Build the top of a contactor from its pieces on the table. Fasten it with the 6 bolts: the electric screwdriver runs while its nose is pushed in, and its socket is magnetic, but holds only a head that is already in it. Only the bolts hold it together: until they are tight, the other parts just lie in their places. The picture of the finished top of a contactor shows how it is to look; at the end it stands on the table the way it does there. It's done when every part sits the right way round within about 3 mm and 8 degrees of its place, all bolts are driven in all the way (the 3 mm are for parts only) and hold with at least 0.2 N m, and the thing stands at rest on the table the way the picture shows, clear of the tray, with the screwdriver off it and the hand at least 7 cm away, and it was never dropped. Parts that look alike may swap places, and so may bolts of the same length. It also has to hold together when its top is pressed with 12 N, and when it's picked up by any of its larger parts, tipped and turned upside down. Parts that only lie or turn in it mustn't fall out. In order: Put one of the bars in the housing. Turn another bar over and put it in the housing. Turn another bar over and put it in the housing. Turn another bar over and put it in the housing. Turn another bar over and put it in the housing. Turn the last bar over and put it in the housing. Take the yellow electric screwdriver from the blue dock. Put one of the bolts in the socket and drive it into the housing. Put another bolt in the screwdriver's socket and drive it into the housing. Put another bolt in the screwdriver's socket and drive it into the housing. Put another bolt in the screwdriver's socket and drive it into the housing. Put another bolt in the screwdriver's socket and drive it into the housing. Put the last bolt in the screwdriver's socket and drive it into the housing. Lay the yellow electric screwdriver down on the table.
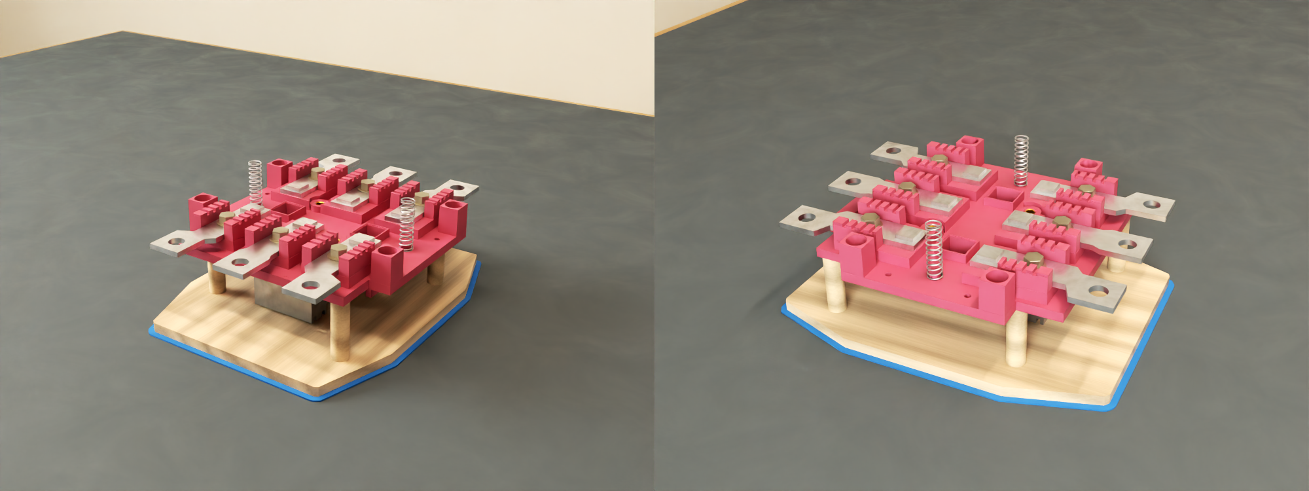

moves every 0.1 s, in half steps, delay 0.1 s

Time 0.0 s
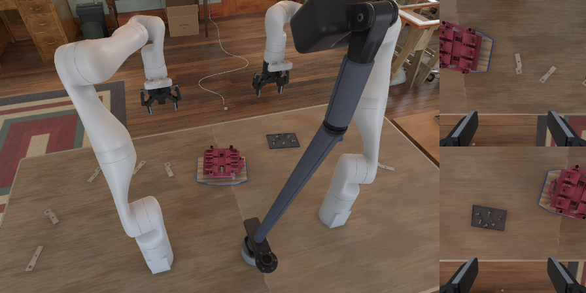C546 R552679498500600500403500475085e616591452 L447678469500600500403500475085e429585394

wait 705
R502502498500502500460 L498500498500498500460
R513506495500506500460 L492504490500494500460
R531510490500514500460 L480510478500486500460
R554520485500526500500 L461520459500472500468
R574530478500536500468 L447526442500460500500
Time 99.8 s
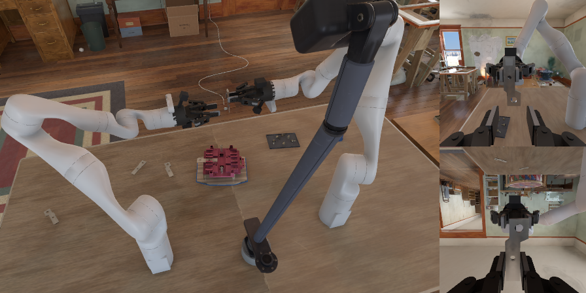C546 R512661468403501475525499403019e620595458 L498672463597501525525501403038e370628401

hold
hold
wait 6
L502500500
L508502502
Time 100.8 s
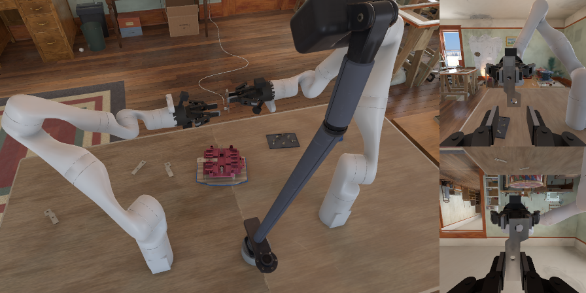C546 R511661468403501476524500403019e620595458 L498672463597500525525501403038e370628402

L518502502
L526502503
L532502505
L529502506
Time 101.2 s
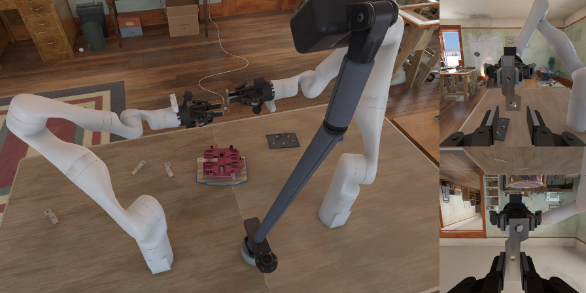C546 R511662468403501476524500403019e620595458 L502672464597500525525501403038e370630404

L525500505
L518498504
L511498504
L505500503
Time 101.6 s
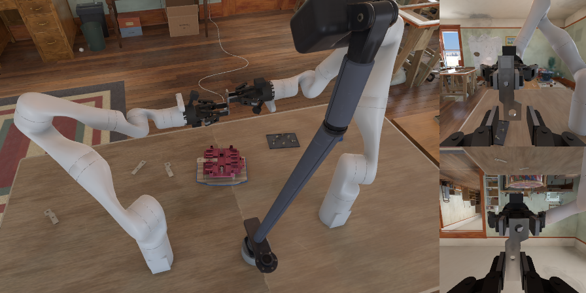C546 R511662468403501476524500403019e620595458 L507672465597500525525501403038e372632409

L504500501
hold
hold
hold
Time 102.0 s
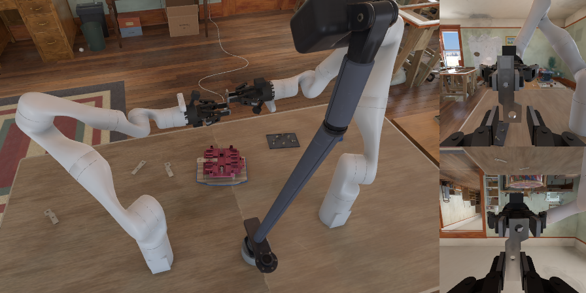C546 R511662468403501476524500403019e620595458 L508672465597500525525501403038e372632410

L500500502500500500481
hold
hold
hold
hold
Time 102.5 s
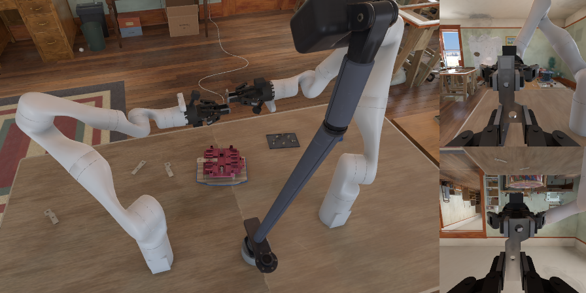C546 R511662468403501476524500403019e620595458 L508672465597500525525501403023e372632410

L500500500500498500495
hold
R500500500
L500500500500500500500
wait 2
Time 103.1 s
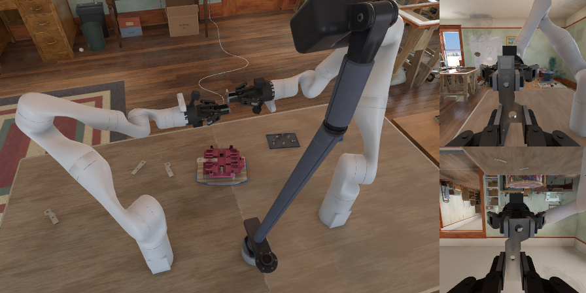C546 R511662468403501475525500403019e620595458 L508672465597500525525501403023e372632410

hold
hold
hold
R500500500500500500514
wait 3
R502500500 L498500500
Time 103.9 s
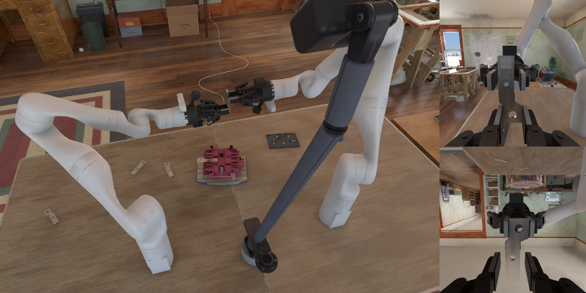C546 R511662468403501475525500403033e620595458 L508672465597500525525501403023e372633410

R512500502 L488500498
R525500505 L477502493500500502500
R551498512 L466518489501498515500
R574496519 L459536481500496531500
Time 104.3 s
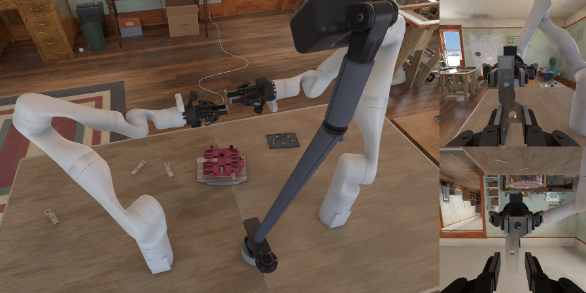C546 R513662468403501476524499403033e621595458 L506672465597500526526501403023e371631407

R593500525 L460556475500494549500
R597502524 L467568471500496561500
R601500527 L471572472500496567500
R603498527 L471570474498498567500
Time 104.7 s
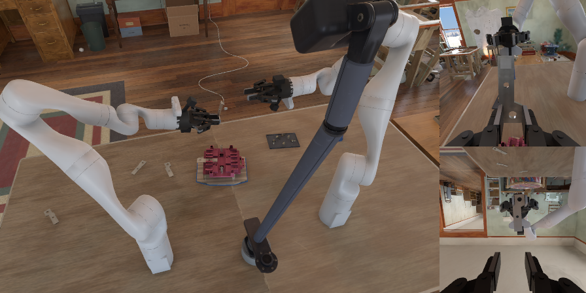C546 R532661473403501476524500403033e629595455 L497683460591530529527509404023e382609394

R603500527 L473564474498498561500
R601502527 L474558478497498556500
R595500526 L478552479498500551500
R589500524 L479546481496502548500
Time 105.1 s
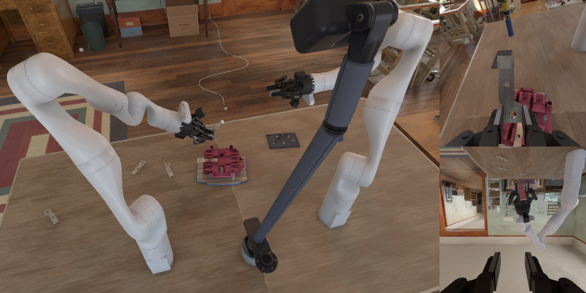C546 R553661478403501476524499403033e638596453 L492697454569566529523519404023e410587384

R569500520e538518504 L481542482495502542500
R548500516 L483536484496502538500
R523500507 L484534487497502534500
R510500502 L486530489496502530500
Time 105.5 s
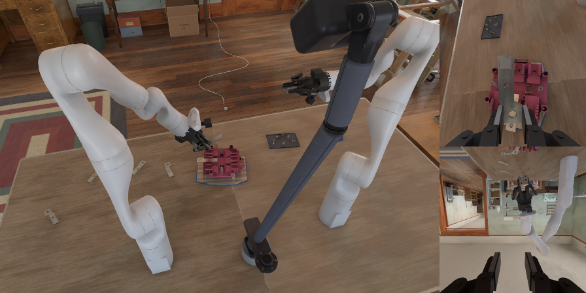C546 R567661483403501476524500403033e645599453 L488706451547584527515522404023e430580381

L486528487496502530500
L486528487496502530500e563494501
L487528485496502528500
L486528487494502527500e560500508
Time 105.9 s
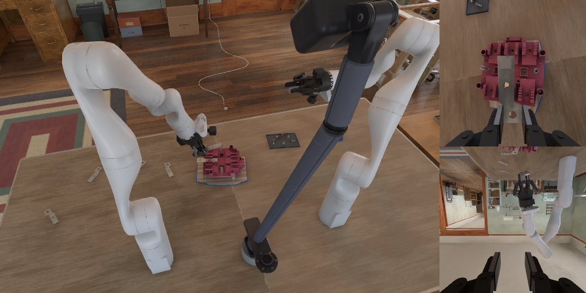C546 R569661483403501476524499403033e646600453 L485713448529593524509522403023e442579382

L486528487494502527500
L488532489494502527500
L488536489495502525500
L489540492496502522500
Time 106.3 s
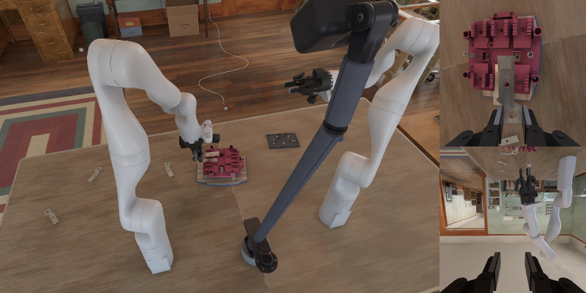C546 R569661483403501475525500403033e646600454 L482718446511597520503520402023e453580384

L491540492496500518500
L495540493
L498536498499500504500
L500524498
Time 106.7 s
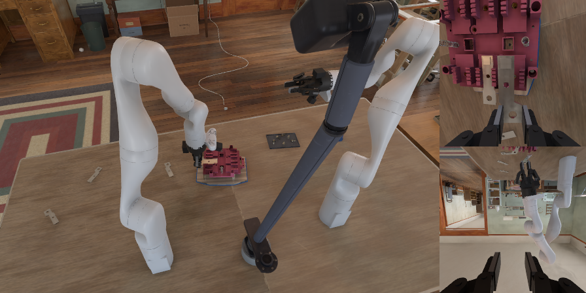C546 R569661483403501475525500403033e646600454 L480726445499598517501517402023e461582391

hold
hold
hold
hold
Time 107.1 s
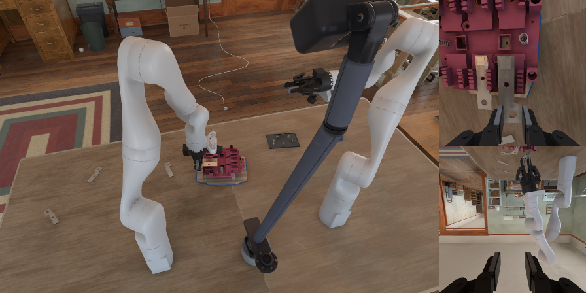C546 R569661483403501476524500403033e646600454 L480729445499598517500517402023e463584394

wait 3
L500502500
L500508500
L500512500
L500512500500502502500
L500510500
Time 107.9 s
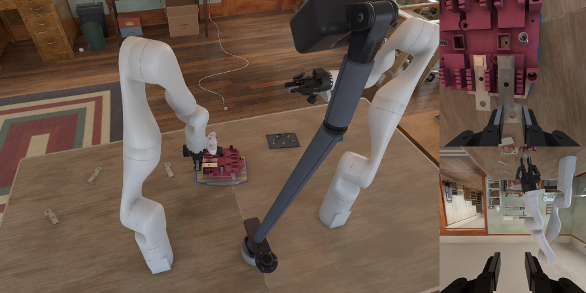C546 R569661483403501476524499403033e646600454 L480731445499599517501517401023e463584395

hold
L500502498
L501502496
hold
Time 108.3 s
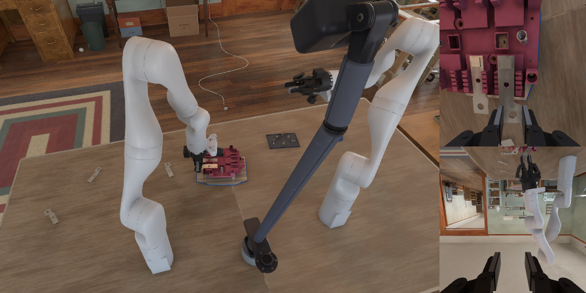C546 R569661483403501475524499403033e646600454 L480732445498599517500517401023e465585396

L498502498496498499500
L498502500488500500500
L500504500482500500500e490512531
L502506500480500500500
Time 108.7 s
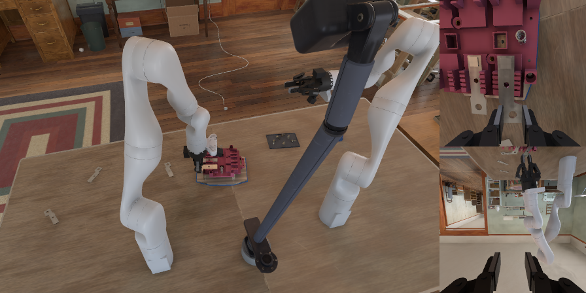C546 R569661483403501476524499403033e646600454 L480733444498599514500514401023e464585398

L502508500482500498500
L500508502488500500500
L500508502492500498500
L500506502
